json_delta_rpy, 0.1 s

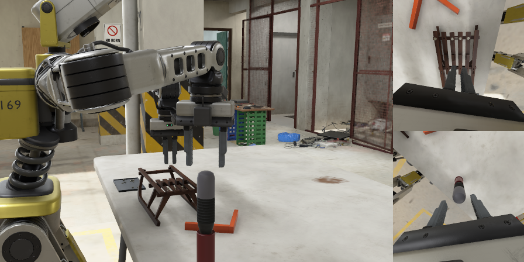R 312 -345 249, 0 0 -100, 87 -50 0, 56. L 343 40 164, 2 1 -100, -97 23 -1, 12. Base. Camera 22 -1135 447, 32 93 -16, 95 -32 0

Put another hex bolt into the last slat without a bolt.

{"left": {"position": {"x": -3.4, "y": 15.8, "z": -1.3}, "rotation": {"roll": -2.5, "pitch": 0.9, "yaw": -3.2}}}
